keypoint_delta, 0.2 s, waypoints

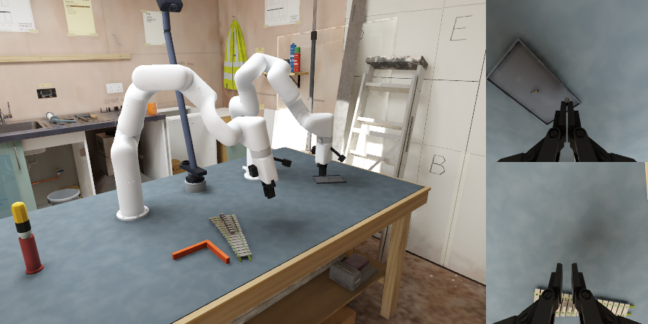R 86 486 1130, 19 98 8, 39 0 -92, 13. L 376 551 1509, 0 100 2, -62 1 -78, 2. Camera 613, -1 31 95, 100 2 0

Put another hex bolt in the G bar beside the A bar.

R500500500 L500492457495500505494500493
